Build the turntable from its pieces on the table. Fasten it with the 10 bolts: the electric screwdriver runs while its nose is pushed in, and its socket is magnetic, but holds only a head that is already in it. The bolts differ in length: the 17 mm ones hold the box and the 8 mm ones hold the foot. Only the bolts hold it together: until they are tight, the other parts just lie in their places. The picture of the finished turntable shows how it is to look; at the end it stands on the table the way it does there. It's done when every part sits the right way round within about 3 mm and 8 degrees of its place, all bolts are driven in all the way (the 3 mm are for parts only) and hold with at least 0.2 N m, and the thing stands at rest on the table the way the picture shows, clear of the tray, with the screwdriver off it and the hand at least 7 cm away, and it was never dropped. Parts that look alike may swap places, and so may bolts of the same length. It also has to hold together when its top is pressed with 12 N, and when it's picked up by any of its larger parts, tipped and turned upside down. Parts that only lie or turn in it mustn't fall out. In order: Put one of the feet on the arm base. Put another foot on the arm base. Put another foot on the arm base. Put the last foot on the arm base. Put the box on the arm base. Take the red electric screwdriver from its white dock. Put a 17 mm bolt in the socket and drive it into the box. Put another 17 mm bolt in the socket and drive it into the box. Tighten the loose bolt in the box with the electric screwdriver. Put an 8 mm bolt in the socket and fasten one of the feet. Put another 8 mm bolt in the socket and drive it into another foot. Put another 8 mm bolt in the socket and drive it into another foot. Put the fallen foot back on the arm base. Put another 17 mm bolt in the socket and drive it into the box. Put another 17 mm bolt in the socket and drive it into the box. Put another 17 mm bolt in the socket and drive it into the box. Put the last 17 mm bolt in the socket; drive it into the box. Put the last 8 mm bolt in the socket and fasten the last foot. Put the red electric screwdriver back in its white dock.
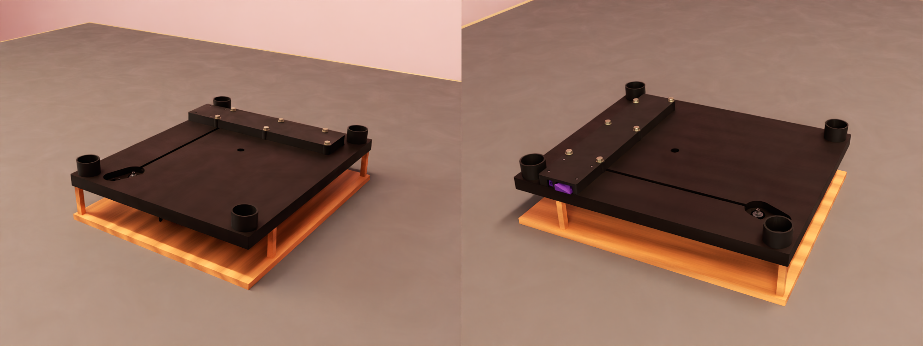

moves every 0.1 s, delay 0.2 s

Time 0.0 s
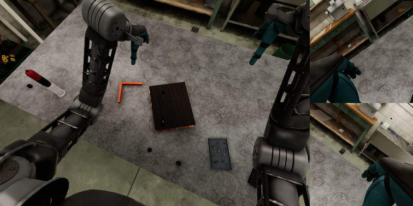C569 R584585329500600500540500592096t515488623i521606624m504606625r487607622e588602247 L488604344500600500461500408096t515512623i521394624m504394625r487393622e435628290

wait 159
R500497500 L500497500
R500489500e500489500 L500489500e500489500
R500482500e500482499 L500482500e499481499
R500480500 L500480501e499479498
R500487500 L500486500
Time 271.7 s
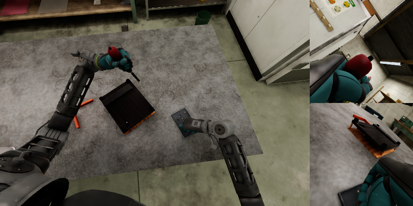C569 R541681281493600499409494541000t518541605i519554607m507545563r490543555e586636188 L475591317556481419424529441000t535439604i520464571m506465570r491468564e396634263

R501476503496503502500
R500477507491507504500 Lm500492487
R499483510488509507500 Lr500490491
R500490509487510508500
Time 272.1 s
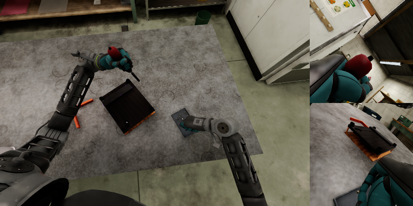C569 R542674282492600495410495544000t518541605i519554607m507545563r490543555e587635189 L475592317556481419424529441000t535439604i520464571m506465570r491469564e396634263

R501495508487511508500
R501496508488511509500
R500496507489510509500 L505501495501500500500
R500495507489510510500 L513504488502500499500
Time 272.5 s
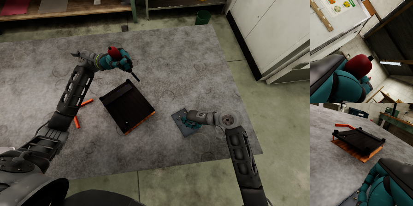C569 R541669285478595479419494558000t518541605i519554607m507545563r490543555e586635196 L475591317556481419424529441000t535439604i520464571m505465570r491468564e396634263

R501495507489510510500 L523507479502500497500
R502495507489510510500 L531510472502500496500
R502495507490511511500 L534510468503500495500r499490491
R501495507491511512500 L534509468503499495500i501489486
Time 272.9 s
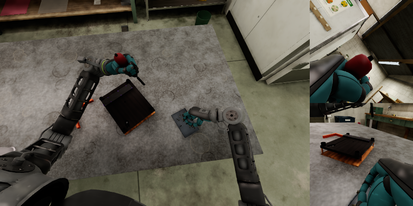C569 R541667288461586468429494571000t518541605i519554607m507545563r490543555e584636199 L482594310555480419425532442000t535439604i520464571m505465570r491468564e398637260

R501496507491511512500 L534509468503499496500
R501496507491510512500 L534510468503500496500
R501496507492510512500 L535511469504500495500e518508483
R500496507493510513500 L536512470503500495500
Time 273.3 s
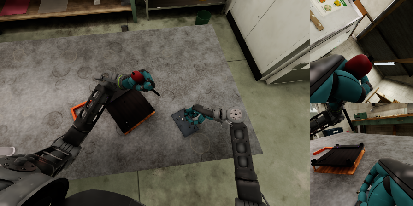C569 R540664291441573465443493582000t518541605i519554607m507545563r490543555e581637200 L497598297554479418428540443000t535439604i519464571m505465570r491468564e406642251

R500496507493511513500 L534512468503500496500
R501497507494511513500 L533511466503499496500e515506482
R500497506495511514500 L530512470503499496500e507503491
R499497505495510515500 L526514478503500497500e504501500
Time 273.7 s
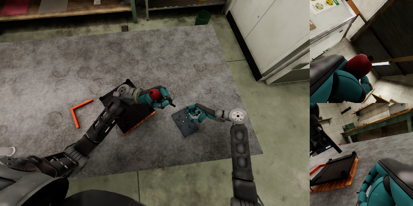C569 R540662294423556468458493590000t518541605i519554607m507545563r490543555e578639200 L512603283552478417432547444000t535439604i519464571m505465570r491468564e415646243

R499497505496509513500 L519514489i502489486e502499506
R499497504497507510500 L512513498r499490490e500499507
R500498502498505506500 L505509501501500500500e498499506
hold
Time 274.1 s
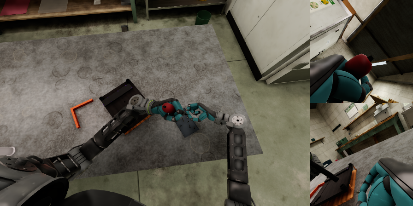C569 R539660296410538477472493596000t518541605i519554607m507545563r490543555e573641197 L522609275551478417434551445000t535439604i520464571m505465570r491468564e418646241

L500500500
hold
hold
hold
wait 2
